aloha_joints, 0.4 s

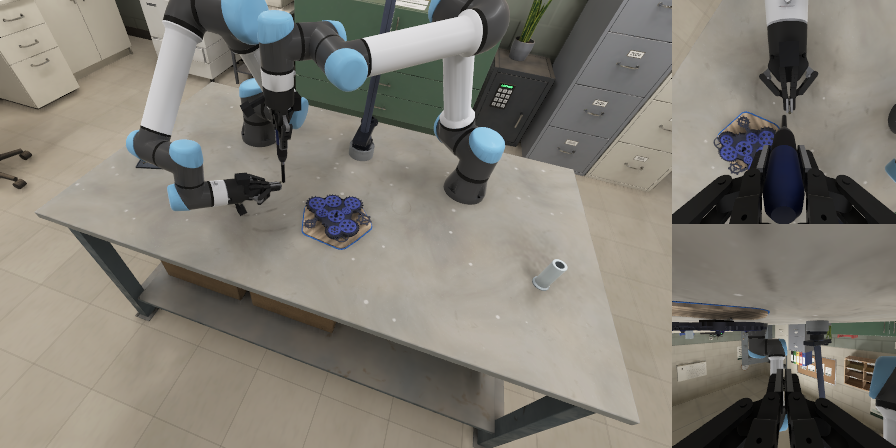R joints -8 31 108 62 54 8, 405 -188 91, -70 69 -18, -71 -71 0, 2. L joints 48 22 75 97 90 1, 393 -156 272, 0 0 -100, -74 -67 0, 30. Camera 1088 195 796, -65 -16 -75, -32 95 7
[0.843, 0.385, 1.302, 1.698, 1.568, 0.012, 0.35, -0.137, 0.545, 1.878, 1.074, 0.934, 0.133, 0.02]

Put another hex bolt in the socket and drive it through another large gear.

[0.842, 0.384, 1.299, 1.695, 1.568, 0.006, 0.23, -0.132, 0.544, 1.884, 1.079, 0.930, 0.134, 0.00]
